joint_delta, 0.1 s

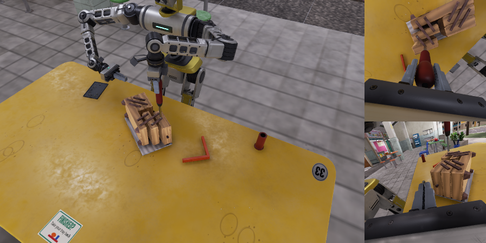R joints 58 74 -98 112 -4 48 -127, 315 -135 162, 0 99 -12, 100 0 -1, 2. L joints 108 40 -89 91 -75 101 -17, 463 187 332, 0 -1 -100, -94 -34 0, 34. Torso joints 407. Base. Camera 1148 668 1008, -60 -32 -73, -47 88 0

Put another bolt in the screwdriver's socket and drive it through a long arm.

R499496501493499507496499 L517480511497516516522466 B500500500
